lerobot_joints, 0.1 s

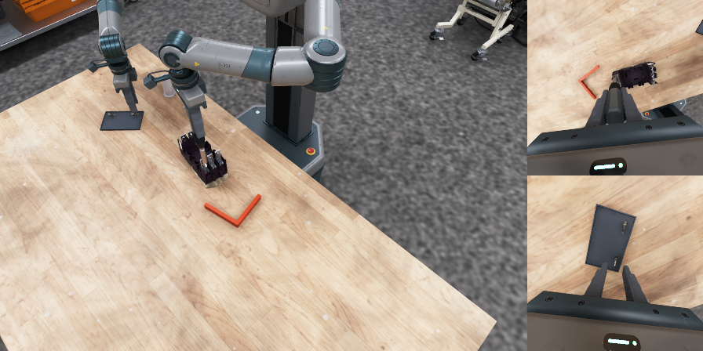R joints 61 30 -76 95 -115 90 97, 604 -145 54, 0 0 -100, -59 -81 0, 36. L joints 89 47 -86 102 88 -96 -140, 609 290 261, -1 6 -100, -26 -96 -6, 29. Torso joints 751. Base. Camera 1005 968 1083, -41 -42 -81, -72 70 0
{"right_j1.pos": 60.9, "right_j2.pos": 30.1, "right_j3.pos": -75.8, "right_j4.pos": 94.7, "right_j5.pos": -115.1, "right_j6.pos": 90.4, "right_j7.pos": 97.3, "right_grip.pos": 28, "left_j1.pos": 89.2, "left_j2.pos": 46.9, "left_j3.pos": -86.3, "left_j4.pos": 102.1, "left_j5.pos": 88.2, "left_j6.pos": -96.4, "left_j7.pos": -140.1, "left_grip.pos": 23, "t1.pos": 750.8, "forward.pos": 0.0, "left.pos": 0.0, "turn_left.pos": 0.0}

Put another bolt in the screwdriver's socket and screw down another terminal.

{"right_j1.pos": 60.8, "right_j2.pos": 29.9, "right_j3.pos": -76.1, "right_j4.pos": 94.5, "right_j5.pos": -115.3, "right_j6.pos": 90.3, "right_j7.pos": 97.2, "right_grip.pos": 28, "left_j1.pos": 89.3, "left_j2.pos": 47.0, "left_j3.pos": -86.2, "left_j4.pos": 102.1, "left_j5.pos": 88.3, "left_j6.pos": -96.5, "left_j7.pos": -140.0, "left_grip.pos": 0, "t1.pos": 751.0, "forward.pos": 0.0, "left.pos": 0.2, "turn_left.pos": 0.0}
